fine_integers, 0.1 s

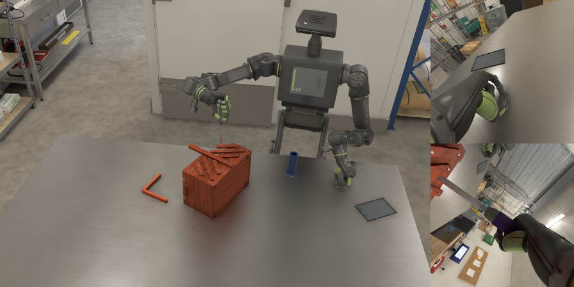R 634 -281 1171, 90 43 -11, -44 90 -7, 0, tips 35 63 103, 20 37 69, 6 36 68, -9 33 64, -22 38 55. L 430 220 762, 26 -13 -96, -58 -81 -4, 0, tips 18 -41 105, 21 -53 107, 7 -45 63, -10 -43 56, -22 -42 51. Base. Camera 1984 52 2090, -77 -21 -60, -27 96 1
63350,-28103,117089,-4353,16335,2835,0,3509,6334,10291,1987,3684,6898,578,3598,6825,-924,3261,6354,-2219,3801,5459,42987,22012,76152,29118,-9434,4508,0,1815,-4105,10541,2085,-5345,10707,676,-4498,6268,-1032,-4285,5580,-2177,-4156,5091,0,0,0

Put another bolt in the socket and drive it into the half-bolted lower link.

63215,-23592,116926,-4424,16408,3070,0,3399,6584,10135,2096,4388,5797,606,4397,5924,-1006,4262,5254,-2218,3806,5461,43272,21794,78479,28628,-9935,4801,0,1927,-5156,9937,2085,-4245,10002,679,-4501,6259,-1052,-4319,5557,-2123,-4115,5081,3,-23,1
